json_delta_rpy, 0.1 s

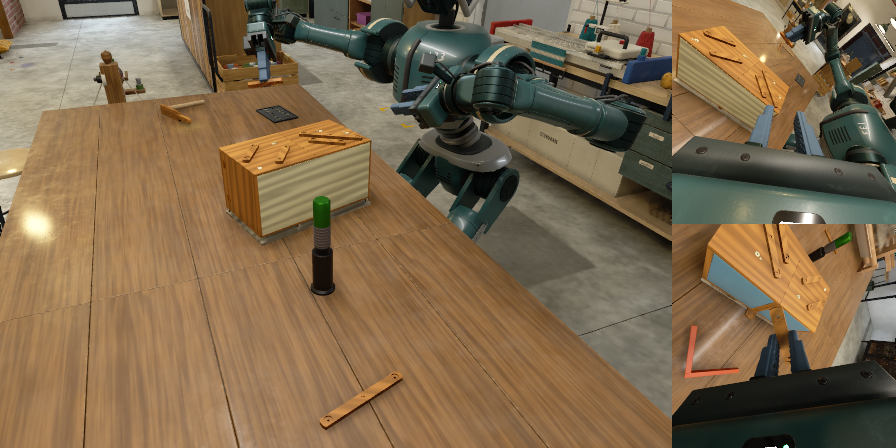R 482 -157 1031, 33 61 -72, 52 52 68, 15. L 409 253 1069, 0 -94 -34, -87 -17 47, 30. Base. Camera 1064 917 1373, -51 -68 -53, -80 60 0

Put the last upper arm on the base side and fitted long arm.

{"right": {"position": {"x": -4.0, "y": 6.8, "z": -3.2}, "rotation": {"roll": 0.6, "pitch": 4.6, "yaw": -5.5}, "grip": 0.00}}
